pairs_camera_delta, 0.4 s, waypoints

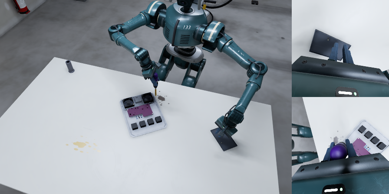R 65 -93 1244, 44 66 61, -32 75 -58, 32. L 430 216 1195, -11 56 82, -57 -71 41, 16. Base. Camera 1136, 0 -62 -78

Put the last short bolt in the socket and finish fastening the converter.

R: position x=-8 y=-2 z=+12 rotation rx=+0.9 ry=-3.8 rz=+1.0 grip=-32 | L: position x=+28 y=+34 z=+9 rotation rx=-3.9 ry=-1.1 rz=-11.6 | base forward=+0 left=+0 turn_left=+0.0
